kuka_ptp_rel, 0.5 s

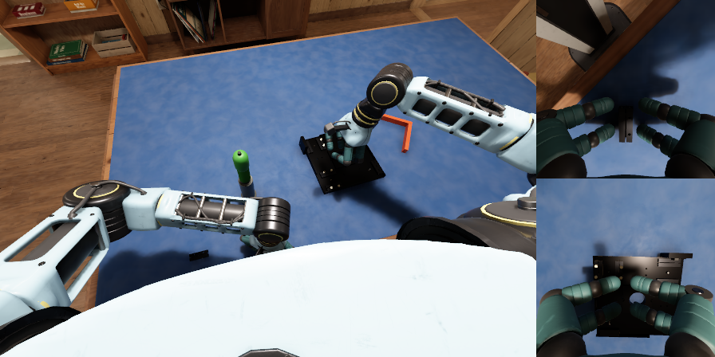R joints 33 74 -44 120 83 -81 34, 384 -272 865, -2 21 -98, 100 9 0, 10, tips 19 -13 109, 19 13 109, -19 13 109, -19 -13 109. L joints 54 9 -103 113 56 -92 -24, 191 -27 760, -9 8 -99, 68 73 0, 25, tips 19 21 109, 19 -20 109, -19 -21 109, -19 21 109. Torso joints 681. Base. Camera 113 -16 1360, 43 -10 -90, -22 -97 0

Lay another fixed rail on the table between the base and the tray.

R: GRIP(10.3)
L: PTP_REL {A1 -0.07, A2 0.08, A3 -0.13, A4 0.12, A5 -0.12, A6 0.04, A7 0.10}
L: GRIP(15.3)
L: SET_thumb({thumb_x 0.0, thumb_y -5.1, thumb_z -0.1})
L: SET_index({index_x 0.0, index_y 5.3, index_z -0.1})
L: SET_middle({middle_x 0.0, middle_y 5.1, middle_z 0.3})
L: SET_ring({ring_x 0.0, ring_y -5.2, ring_z 0.3})
